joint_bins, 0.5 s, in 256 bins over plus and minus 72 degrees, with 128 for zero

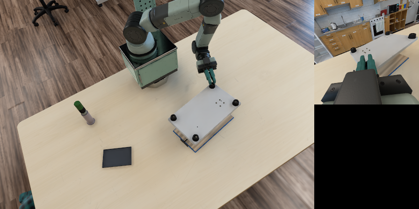R joints -49 62 15 131 77 -98 12, 344 169 173, 93 -34 -13, -34 -94 -5, 10. Camera 894 -322 1084, -53 18 -83, 49 86 -13

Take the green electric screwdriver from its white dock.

129 116 129 134 129 130 122 28
